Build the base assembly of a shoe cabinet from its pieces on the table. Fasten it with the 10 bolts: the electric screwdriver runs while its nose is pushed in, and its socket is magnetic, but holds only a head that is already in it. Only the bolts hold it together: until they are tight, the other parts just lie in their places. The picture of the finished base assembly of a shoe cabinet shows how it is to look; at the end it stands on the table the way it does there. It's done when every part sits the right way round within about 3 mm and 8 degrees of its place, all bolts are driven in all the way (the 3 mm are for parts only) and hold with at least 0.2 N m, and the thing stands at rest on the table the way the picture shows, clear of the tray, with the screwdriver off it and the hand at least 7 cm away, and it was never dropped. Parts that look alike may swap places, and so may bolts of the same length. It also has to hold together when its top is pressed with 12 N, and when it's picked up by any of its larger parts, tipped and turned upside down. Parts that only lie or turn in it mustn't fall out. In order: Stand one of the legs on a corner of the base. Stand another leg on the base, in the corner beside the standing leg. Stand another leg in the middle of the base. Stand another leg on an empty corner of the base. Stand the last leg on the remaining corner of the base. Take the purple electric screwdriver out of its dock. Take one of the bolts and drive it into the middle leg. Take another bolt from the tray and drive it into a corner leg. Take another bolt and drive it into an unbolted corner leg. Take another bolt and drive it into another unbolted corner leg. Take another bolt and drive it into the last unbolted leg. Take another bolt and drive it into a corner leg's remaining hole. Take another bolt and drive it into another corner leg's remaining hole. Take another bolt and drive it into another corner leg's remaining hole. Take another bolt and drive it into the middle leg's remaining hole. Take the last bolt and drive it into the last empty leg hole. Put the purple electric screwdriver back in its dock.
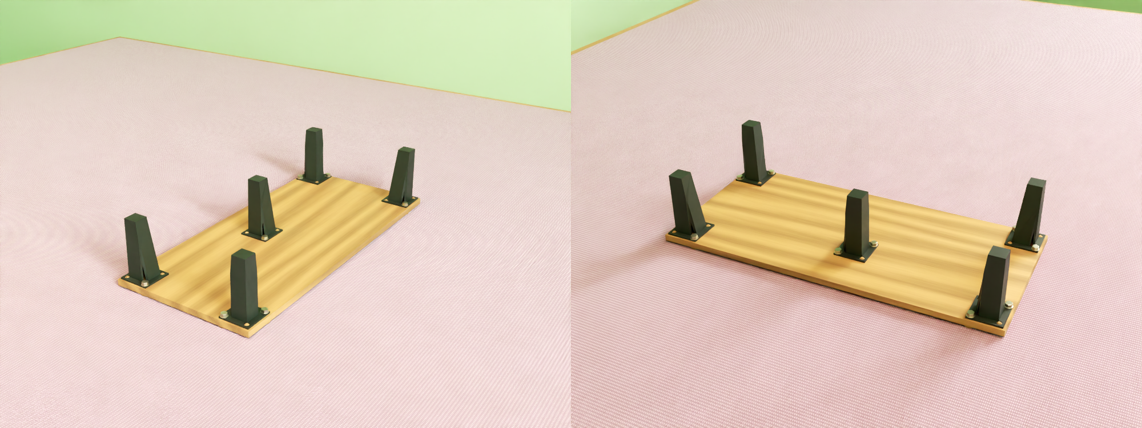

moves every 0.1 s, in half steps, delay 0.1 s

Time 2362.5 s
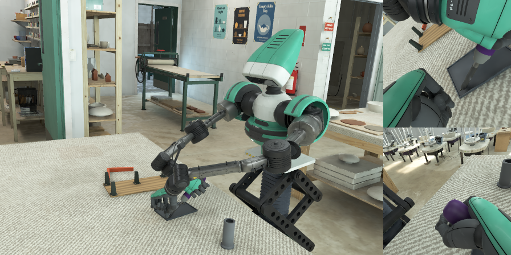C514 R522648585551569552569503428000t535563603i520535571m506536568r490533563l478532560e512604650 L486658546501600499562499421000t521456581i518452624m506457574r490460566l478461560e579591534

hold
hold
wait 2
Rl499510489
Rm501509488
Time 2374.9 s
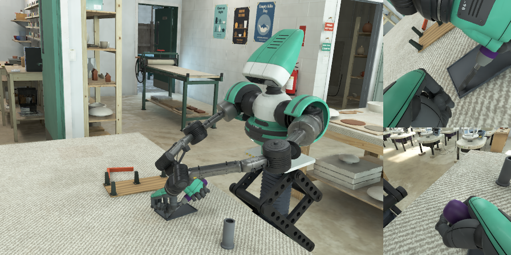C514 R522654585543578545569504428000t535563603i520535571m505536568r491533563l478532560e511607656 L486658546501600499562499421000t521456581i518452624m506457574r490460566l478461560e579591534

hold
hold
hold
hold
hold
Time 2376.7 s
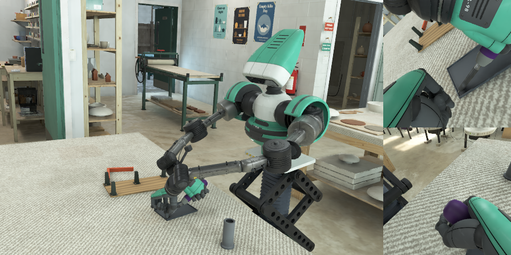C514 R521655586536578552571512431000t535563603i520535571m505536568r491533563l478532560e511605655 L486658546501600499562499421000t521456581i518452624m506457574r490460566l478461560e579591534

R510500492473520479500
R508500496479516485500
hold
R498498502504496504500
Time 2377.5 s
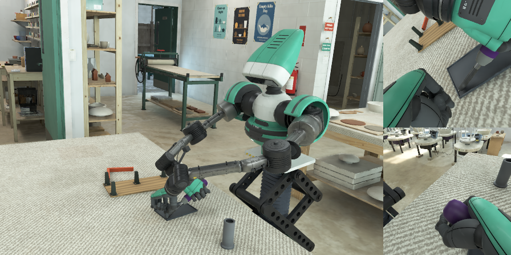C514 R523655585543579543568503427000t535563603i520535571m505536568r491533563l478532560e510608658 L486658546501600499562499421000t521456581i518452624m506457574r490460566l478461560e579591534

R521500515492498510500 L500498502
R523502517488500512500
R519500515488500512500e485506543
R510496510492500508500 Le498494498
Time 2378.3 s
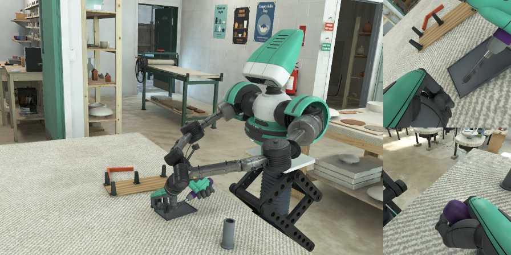C514 R527656589535585539568505427000t535563603i520535571m505536568r491533563l478532560e508610667 L486658546501600499562499421000t521456581i518452624m506457574r490460566l478461560e579590534

hold
hold
Rl500510489
hold
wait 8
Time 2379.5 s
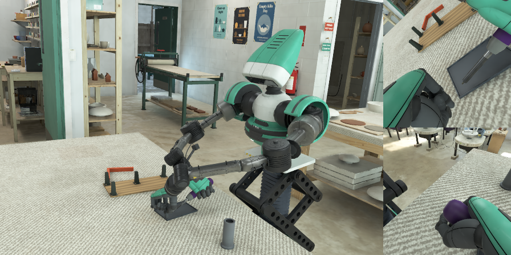C514 R527656589535585539568505427000t535563603i520535571m505536568r491533563l478532560e508610667 L486658546501600499562499421000t521456581i518452624m506457574r490460566l478461560e579590534

hold
hold
hold
hold
hold
hold
Ri501510484
hold
hold
Rr498511492
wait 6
Ri502510483
Rr499512492
hold
hold
hold
hold
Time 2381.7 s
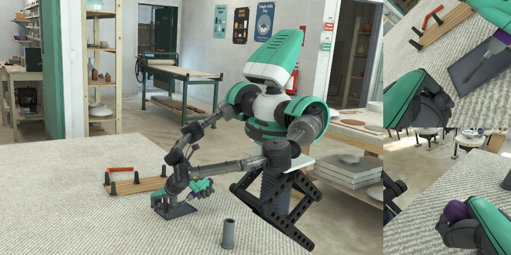C514 R527656589535585539568505427000t535563603i520535571m505536568r491533563l478532560e508610667 L486658546501600499562499421000t521456581i518452624m506457574r490460566l478461560e579590534

hold
hold
hold
hold
hold
Rr499512492
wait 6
Rm502510490
hold
Rl501511489
hold
Rm501509489
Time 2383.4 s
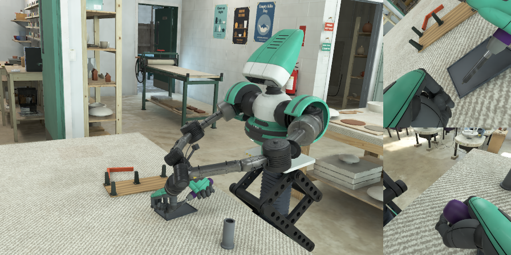C514 R527656589535585539568505427000t535563603i520535571m506536568r491533563l479532560e508610667 L486658546501600499562499421000t521456581i518452624m506457574r490460566l478461560e579590534

hold
hold
Rl499510489
hold
hold
hold
hold
hold
hold
hold
hold
hold
hold
hold
Rm501509488
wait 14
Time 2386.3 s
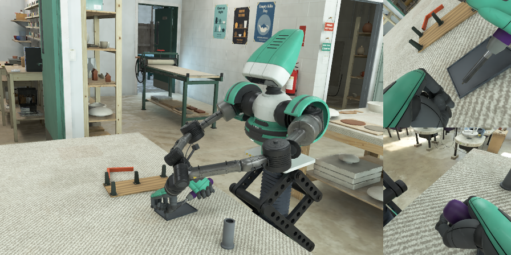C514 R527656589535585539568505427000t535563603i520535571m506536568r491533563l478532560e508610667 L486658546501600499562499421000t521456581i518452624m506457574r490460566l478461560e579590534

Ri502510484
hold
hold
hold
Rr498511492
hold
hold
hold
hold
Rm500509489
hold
hold
Ri502510483m501509489r499512492
Rl499510489
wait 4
Rm502509489
hold
Rl500510489
hold
hold
Rr499512493
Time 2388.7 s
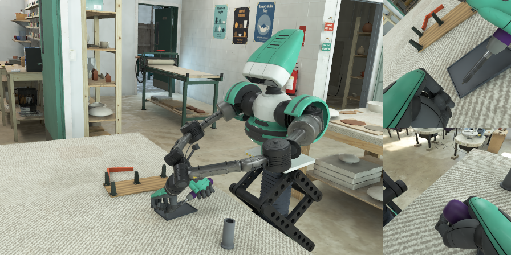C514 R527656589535585539568505427000t535563603i520535571m506536568r491533563l478532560e508610667 L486658546501600499562499421000t521456581i518452624m506457574r490460566l478461560e579590534

hold
hold
hold
hold
hold
Rr499511492
hold
hold
Rm501509489
hold
hold
Rl500511489
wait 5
R502496500
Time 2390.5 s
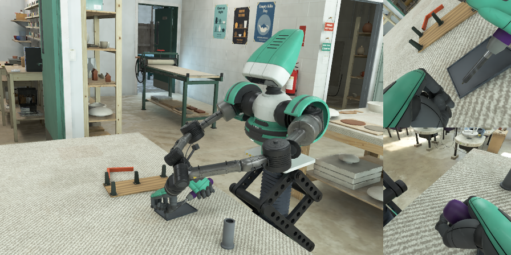C514 R527656589535585539568505427000t536563603i520535571m505536568r491533563l478532560e508610667 L486658546501600499562499421000t521456581i518452624m506457574r490460566l478461560e579590534

R502486500
R498470500500502500500
R482450505508510490500
R466434511515518477500
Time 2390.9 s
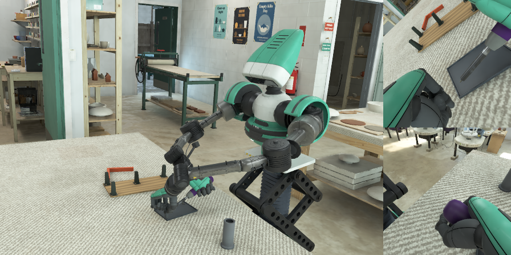C514 R527652589536585539567505426000t536563603i520535571m505536568r491533563l478532560e507609668 L486658546501600499562499421000t521456581i518452624m506457574r490460566l478461560e579590534

R453424518519526467500
R449420522521528463500 L500498502
R447418524521528459500 L500496510500494500500
R449420522519528459500 L501490520500486500500
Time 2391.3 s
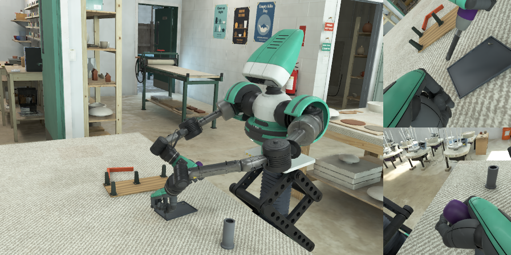C514 R518636593562567541554502416000t536563603i520535571m505536568r491533563l478532560e505606669 L486658547501600499562499421000t521456581i518452624m506457574r490460566l478461560e579590534

R449422522517528457500e489488518 L501482538500472500500
R449422522513528458500 L502474556500460500500
R453422524511530458500 L504470566500454500500
R457422523509528456500 L504468568500452502500e513448482
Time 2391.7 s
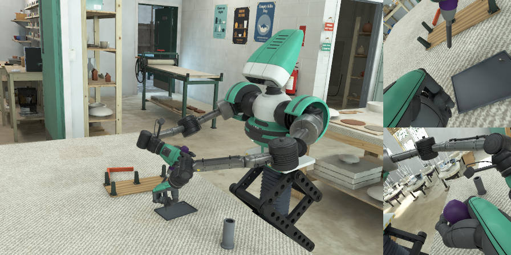C514 R508618597587540531535497406000t536563603i520535571m505536568r491533563l478532560e503604673 L486654555501600499578499437000t521456581i518452624m506457574r490460566l478461560e583587530

R459424525507528456500 L504470566500452502500
R457424523505528456500 L504472562502454500500
R459428523501528458500 L504480548502464500500
R461432519499524460500 L501488532500476500500
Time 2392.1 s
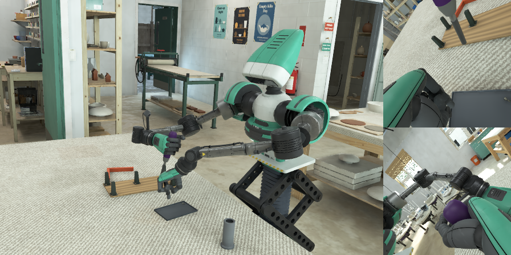C514 R499599602599504510510493401000t536563603i520535571m505536568r491533563l478532560e503606683 L487648569500600499595500468000t521456581i518452624m506457574r490460566l478461560e584575528

R472450513499518470500r498511492 L500496514500488500500
R484468509499512482500
R494484504500506492500
hold
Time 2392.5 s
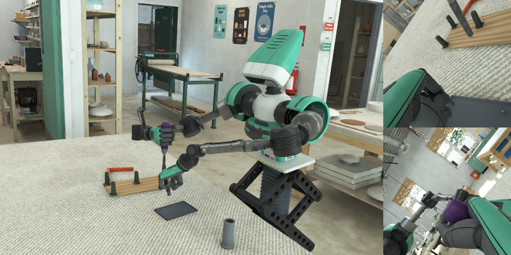C514 R494591603599489500499492400000t536563603i520535571m505536568r490533563l478532560e504608688 L487647571500600499596500473000t521456581i518452624m506457574r490460566l478461560e583575528

hold
R500498500
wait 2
Ri501510484
Rr499512493
Rl499510490 B502493500
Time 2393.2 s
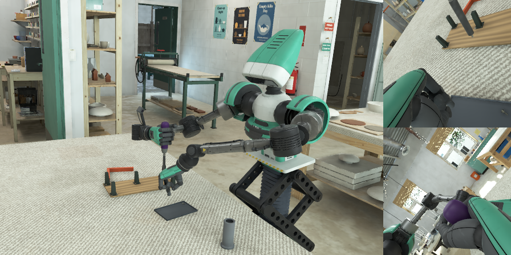C514 R494591603599488500499492400000t535563603i519535571m505536568r490533563l478532560e504608687 L487647571500600499596500473000t521456581i518452624m506457574r490460566l478461560e583575528

B506481500
B511467500
B515455500
L494500508 B517446500
